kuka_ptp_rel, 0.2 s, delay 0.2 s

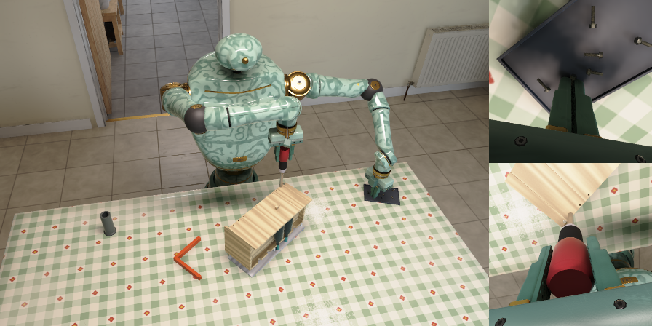R joints 118 -7 -86 82 -110 115 51, 396 114 327, 0 1 -100, 1 -100 -1, 36. L joints 60 88 -84 95 -113 67 102, 354 545 15, 0 0 -100, 93 37 0, 2. Torso joints 289. Base. Camera 1487 -243 1318, -73 14 -67, 18 98 1

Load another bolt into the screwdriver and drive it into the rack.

R: PTP_REL {A1 1.51, A2 0.06, A3 0.56, A4 -0.61, A5 0.81, A6 1.04, A7 -0.92}
R: GRIP(0.0)
L: PTP_REL {A1 0.82, A2 1.56, A3 1.07, A4 1.75, A5 0.28, A6 2.02, A7 -2.65}
L: GRIP(0.0)
